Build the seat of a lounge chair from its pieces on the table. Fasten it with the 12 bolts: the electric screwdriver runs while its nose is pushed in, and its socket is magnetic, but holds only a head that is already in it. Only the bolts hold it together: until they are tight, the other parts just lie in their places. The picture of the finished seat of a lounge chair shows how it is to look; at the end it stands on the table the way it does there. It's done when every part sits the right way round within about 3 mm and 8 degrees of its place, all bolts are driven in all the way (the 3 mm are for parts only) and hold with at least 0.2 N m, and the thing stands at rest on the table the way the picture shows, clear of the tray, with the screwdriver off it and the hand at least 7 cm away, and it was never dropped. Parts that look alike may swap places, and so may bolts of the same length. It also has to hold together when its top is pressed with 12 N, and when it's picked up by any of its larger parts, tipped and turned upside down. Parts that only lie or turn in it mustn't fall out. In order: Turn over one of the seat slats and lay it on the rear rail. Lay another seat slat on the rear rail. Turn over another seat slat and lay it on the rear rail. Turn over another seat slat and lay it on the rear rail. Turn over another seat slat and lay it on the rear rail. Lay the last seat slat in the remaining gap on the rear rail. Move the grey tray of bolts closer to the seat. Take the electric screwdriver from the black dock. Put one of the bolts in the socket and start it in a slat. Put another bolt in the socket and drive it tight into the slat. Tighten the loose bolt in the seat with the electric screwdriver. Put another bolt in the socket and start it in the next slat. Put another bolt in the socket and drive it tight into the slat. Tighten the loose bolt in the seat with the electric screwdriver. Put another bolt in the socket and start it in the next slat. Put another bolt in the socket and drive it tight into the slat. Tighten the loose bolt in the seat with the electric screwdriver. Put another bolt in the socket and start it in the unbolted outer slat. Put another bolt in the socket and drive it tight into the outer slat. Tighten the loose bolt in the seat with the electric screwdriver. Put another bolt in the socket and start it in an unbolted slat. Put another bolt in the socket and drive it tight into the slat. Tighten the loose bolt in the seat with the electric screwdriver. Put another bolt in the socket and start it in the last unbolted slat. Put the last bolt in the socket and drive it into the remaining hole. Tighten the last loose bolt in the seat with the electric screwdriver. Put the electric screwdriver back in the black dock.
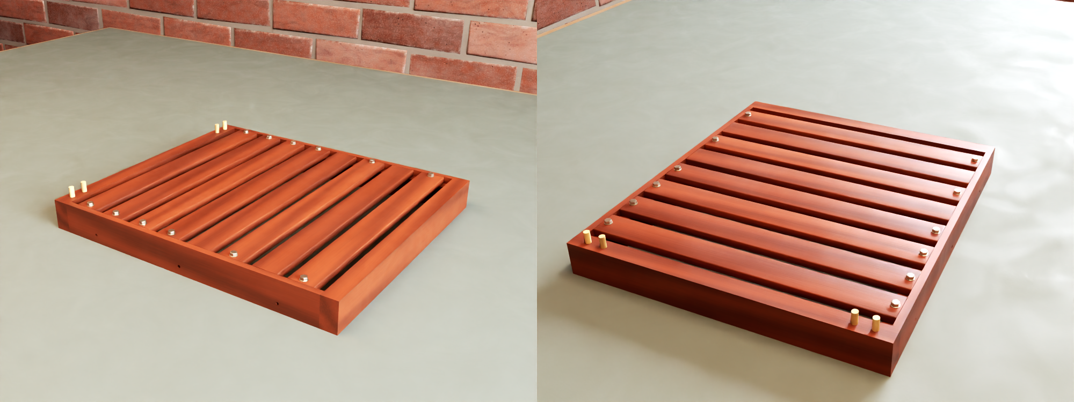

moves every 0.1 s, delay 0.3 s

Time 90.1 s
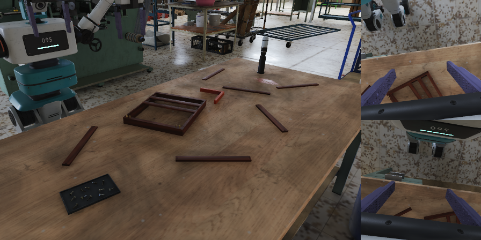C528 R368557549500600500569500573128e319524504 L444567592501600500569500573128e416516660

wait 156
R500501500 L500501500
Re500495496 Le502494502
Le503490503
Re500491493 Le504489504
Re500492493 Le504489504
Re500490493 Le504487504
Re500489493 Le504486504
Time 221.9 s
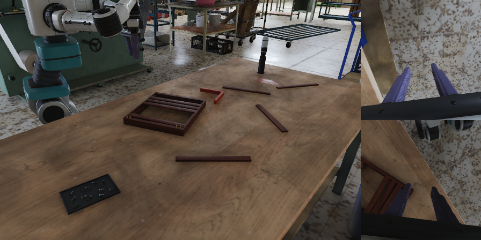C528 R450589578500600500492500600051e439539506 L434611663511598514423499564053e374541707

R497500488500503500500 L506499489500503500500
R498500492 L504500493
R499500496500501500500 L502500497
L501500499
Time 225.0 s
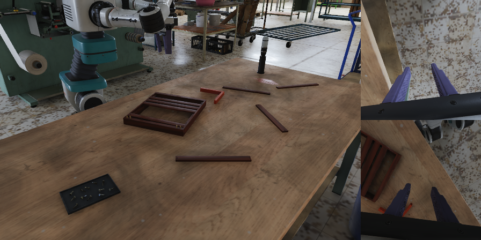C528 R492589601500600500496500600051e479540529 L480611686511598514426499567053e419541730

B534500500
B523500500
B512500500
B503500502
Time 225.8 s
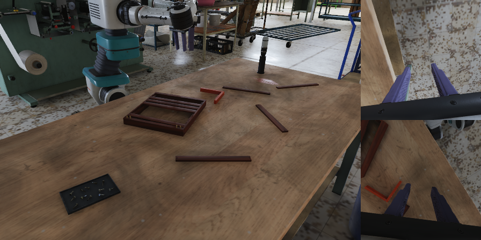C528 R518589617500600500496500600051e505540545 L505611703511598514426499567053e444541746

R499500494500501500500 L503500495500501500500
R499500494500502500500 L503500495500502500500
hold
R500500500 L500500500
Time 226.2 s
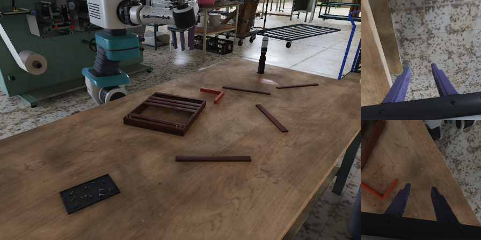C528 R518589621500600499492501600051e508540549 L502611706511598514423499564053e441541748

hold
hold
hold
hold
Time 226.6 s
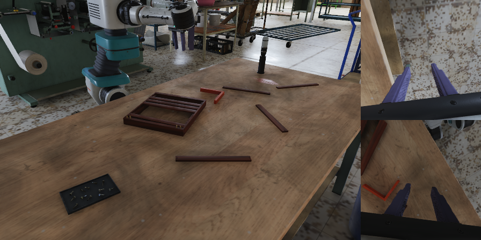C528 R518589620500600499494500600051e507540548 L503611705511598514424499565053e441541747

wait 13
R501501500
R504503499500501500500
R509506497500502500500
R516510494500504500500
R522515492500506500500
R529521490500507500500
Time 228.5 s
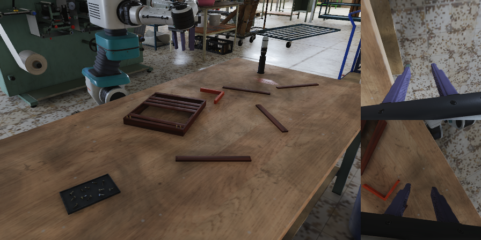C528 R519590619500600499495501600051e507540548 L503611705511598514424499565053e441541747

R535524490500508499500
R537525488500509499500
R538525487500509499500
R538525487500509499500
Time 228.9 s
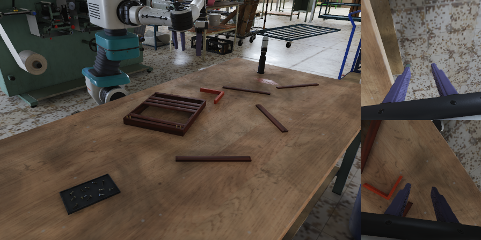C528 R530597616499600499504501600051e505541546 L503611705511598514424499565053e441541747

R538525489500509499500
R538526489500510499500
R538526488500510499500
R538526488500509499500
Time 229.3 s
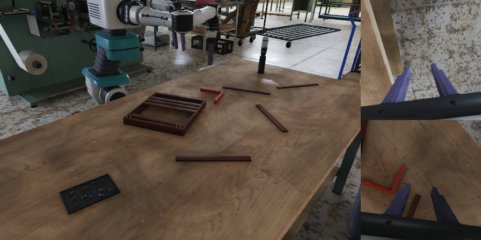C528 R546608610499600499517501598051e506543547 L503611705511598514424499565053e441541747

R537525489500509499500
R535524489500509499500
R532522490500508499500
R526517492500506499500
